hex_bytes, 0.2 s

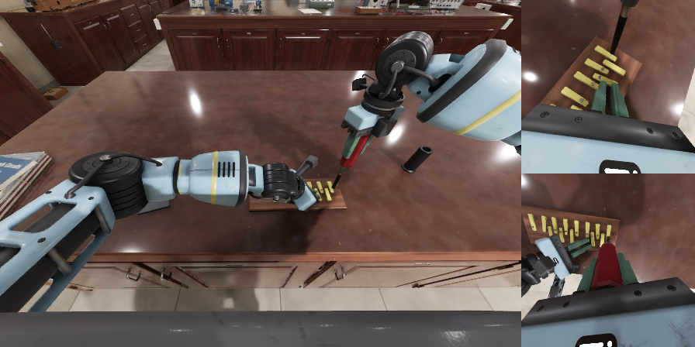R 241 315 341, -1 100 0, 92 1 38, 33. L 170 476 308, 65 71 27, 38 0 -92, 9. Base. Head 0 50. Camera 508, 0 77 64, 100 0 0

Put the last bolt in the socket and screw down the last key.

7F57FD821800800800FFF800800800800800800E99800800800800800
